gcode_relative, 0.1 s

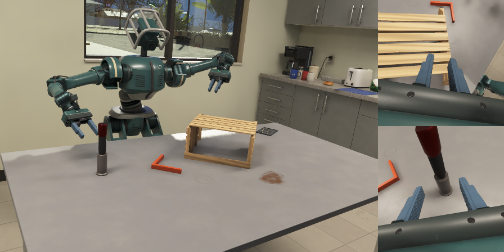R 602 -505 149, 83 27 -50, 31 -95 0, 62. L 521 166 295, 34 -63 -69, -88 -47 -1, 26. Base. Camera 1893 -904 589, -79 54 -28, 54 84 8

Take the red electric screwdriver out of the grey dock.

T1 G91 G1 X5.7 Y1.1 Z-0.9
